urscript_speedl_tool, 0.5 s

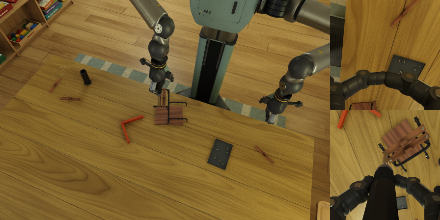R -27 819 633, -2 100 -2, 54 3 84, 21, tips 0 -22 144, 23 78 145, 0 17 145, -23 78 145. L 455 879 521, 0 100 0, -20 0 -98, 0, tips 0 7 128, 23 -81 144, 0 -4 130, -23 -80 144. Base. Camera 1143, 0 85 53, 100 0 0

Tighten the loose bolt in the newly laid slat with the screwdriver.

speedl(in_tool([0.000, 0.000, 0.000, 0.00, 0.00, 0.00]), a=5) # right
rq_move(243) # right
set_thumb([0.000, 0.000, 0.000]) # right
set_index([0.000, 0.000, 0.000]) # right
set_middle([0.000, 0.000, 0.000]) # right
set_ring([0.000, 0.000, 0.000]) # right
speedl(in_tool([0.000, 0.000, 0.000, 0.00, 0.00, 0.00]), a=5) # left
rq_move(255) # left
set_thumb([0.000, 0.000, 0.000]) # left
set_index([0.000, 0.000, 0.000]) # left
set_middle([0.000, 0.000, 0.000]) # left
set_ring([0.000, 0.000, 0.000]) # left
set_base([0.000, 0.000, 0.000])
